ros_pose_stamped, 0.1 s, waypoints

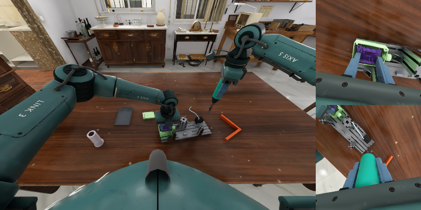R 478 -271 269, 0 1 -100, 94 -35 0, 36. L 427 -45 63, 1 0 -100, 14 -99 0, 37. Base. Head 0 45. Camera 111 0 554, 71 0 -71, 0 -100 0
right_pose: {position: {x: 0.4781, y: -0.2705, z: 0.2687}, orientation: {x: -0.823, y: -0.568, z: -0.003, w: 0.002}}
right_gripper: {position: 0.0360}
left_pose: {position: {x: 0.4271, y: -0.0446, z: 0.0632}, orientation: {x: 0.998, y: 0.070, z: 0.005, w: 0.001}}
left_gripper: {position: 0.0370}
base: {forward: 0.0000, left: 0.0000, turn_left: 0.000}
head: {pan: -0.001, tilt: 0.787}

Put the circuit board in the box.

right_pose: {position: {x: 0.4780, y: -0.2705, z: 0.2702}, orientation: {x: -0.820, y: -0.573, z: -0.004, w: 0.000}}
right_gripper: {position: 0.0004}
left_pose: {position: {x: 0.4273, y: -0.0450, z: 0.0489}, orientation: {x: 0.998, y: 0.070, z: 0.004, w: 0.001}}
left_gripper: {position: 0.0312}
base: {forward: 0.0000, left: -0.0003, turn_left: 0.000}
head: {pan: 0.003, tilt: 0.784}
